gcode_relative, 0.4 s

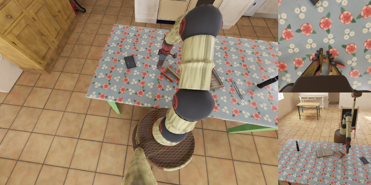R 557 -197 847, 5 5 -100, 74 -67 1, 11. Base. Camera 33 170 1632, 38 -13 -91, -31 -95 0

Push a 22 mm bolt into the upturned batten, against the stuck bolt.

G91 G1 X56.8 Y72.3 Z-3.9 A-1.0 B0.9 C12.8 S11.3
